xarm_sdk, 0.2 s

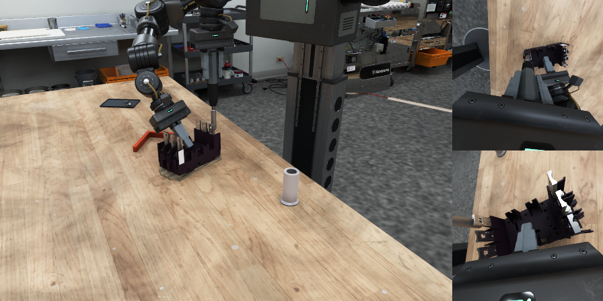R 575 -20 68, -11 64 -76, 97 -10 -22, 0. L 500 15 269, 0 0 -100, 92 -38 0, 29. Base. Camera 1236 738 540, -66 -61 -44, -67 74 -1
right.set_servo_cartesian([575.4, -19.5, 67.7, -164.0, -37.3, 74.1])
right.set_gripper_position(0)
left.set_servo_cartesian([500.4, 14.5, 268.8, -179.9, 0.1, 67.4])
left.set_gripper_position(223)
base.move(0.0, 0.0, 0.0)

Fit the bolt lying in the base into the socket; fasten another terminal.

right.set_servo_cartesian([575.3, -19.5, 67.9, -164.0, -37.3, 74.1])
left.set_servo_cartesian([502.1, 15.8, 267.6, -179.9, 0.1, 67.4])
left.set_gripper_position(0)
